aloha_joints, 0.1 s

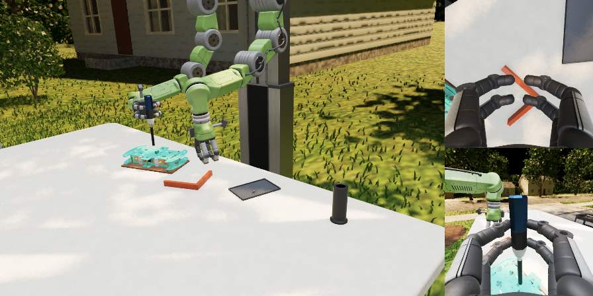R joints 10 -7 29 57 122 -97 18, 530 -26 222, 34 94 1, 94 -34 0, 21, tips 18 -18 145, 18 19 144, -18 19 145, -18 -18 144. L joints 8 -8 60 34 35 -112 -83, 488 261 75, -10 1 -100, 38 93 -3, 13, tips 18 15 131, 18 -14 130, -18 -14 131, -18 15 131. Torso joints 795. Base. Camera 1262 1208 550, -63 -70 -33, -73 68 -5
[0.140, -0.135, 1.049, 0.598, 0.618, -1.958, -1.457, 0.10, 0.018, 0.015, 0.131, 0.018, -0.014, 0.130, -0.018, -0.014, 0.131, -0.018, 0.015, 0.131, 0.176, -0.119, 0.501, 1.001, 2.130, -1.692, 0.314, 0.16, 0.018, -0.018, 0.145, 0.018, 0.019, 0.144, -0.018, 0.019, 0.145, -0.018, -0.018, 0.144, 0.795, 0.000, 0.000, 0.000]

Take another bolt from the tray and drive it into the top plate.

[0.268, -0.074, 1.014, 0.546, 0.607, -1.937, -1.368, 0.10, 0.018, 0.015, 0.131, 0.018, -0.014, 0.130, -0.018, -0.015, 0.131, -0.018, 0.015, 0.131, 0.066, -0.025, 0.470, 0.922, 2.153, -1.765, 0.333, 0.05, 0.018, 0.006, 0.133, 0.017, -0.016, 0.125, -0.019, -0.017, 0.124, -0.019, 0.018, 0.123, 0.795, 0.000, 0.000, 0.000]
